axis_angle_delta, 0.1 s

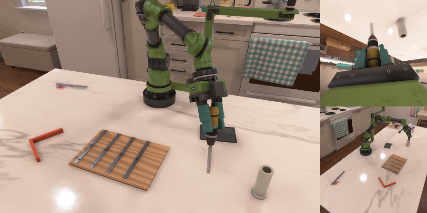R 470 321 246, 46 32 -83, -75 64 -16, 35. Camera 988 351 632, -79 -28 -54, -33 95 -1

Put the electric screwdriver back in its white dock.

position: -1.0 5.2 1.4; rotation: 0.03 0.62 0.79 4.4; gripper: 0.0
